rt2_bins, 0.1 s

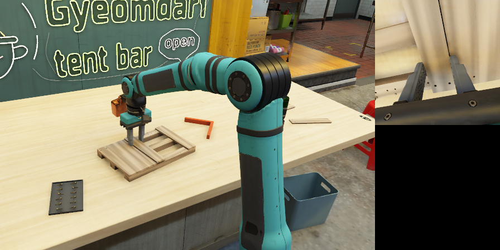R 719 23 40, 1 0 -100, -11 99 0, 38. Base. Camera -274 584 725, 68 -56 -47, -60 -80 7

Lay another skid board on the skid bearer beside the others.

0 128 128 128 128 128 128 135 128 128 128
